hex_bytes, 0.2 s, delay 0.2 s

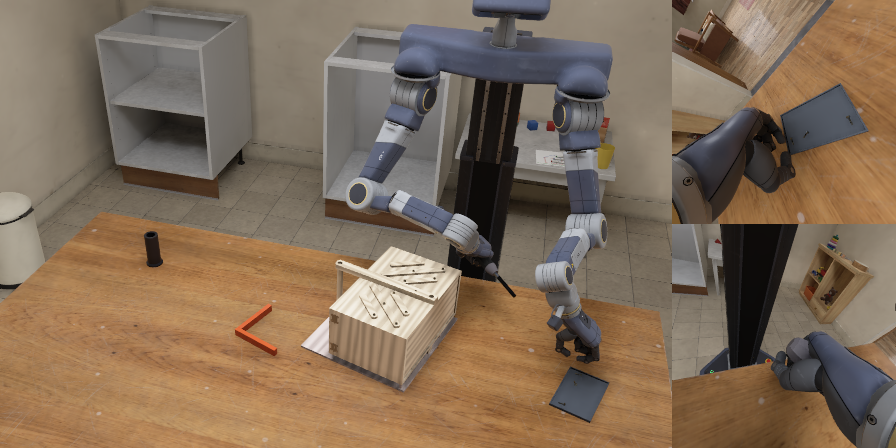R 376 1139 1612, -14 96 26, 81 -4 59, 0, tips 35 64 103, 20 39 67, 6 37 67, -9 33 63, -22 31 60. L 584 1172 1272, -11 98 15, -93 -16 34, 5, tips 18 -32 106, 18 -62 108, 6 -43 74, -10 -40 66, -21 -39 60. Base. Camera 1230, 1 53 85, 100 -2 0

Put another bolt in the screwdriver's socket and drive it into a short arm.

800800800800800800FFF80080080080080080080080080080080080080080080086E7C082F8F69476E2F02800800800800800800800800800800800800800800800800800800
